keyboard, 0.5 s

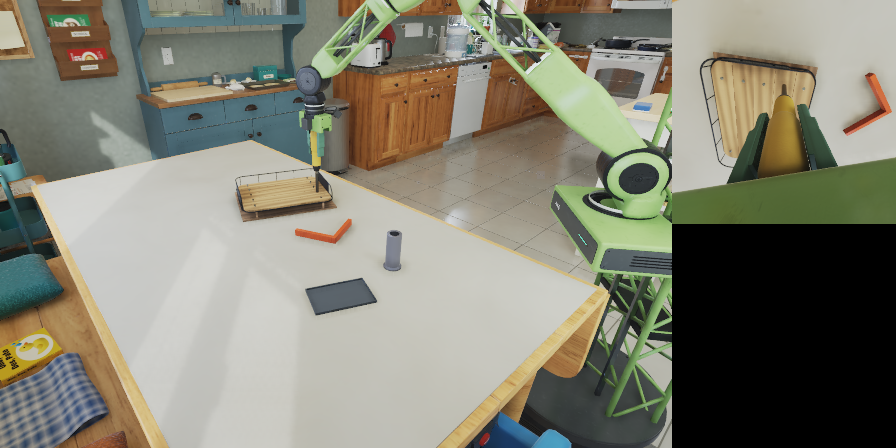R -68 428 1315, 1 100 1, 66 0 -76, 34. Base. Camera 600, 0 47 89, 100 1 0

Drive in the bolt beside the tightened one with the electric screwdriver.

> x34
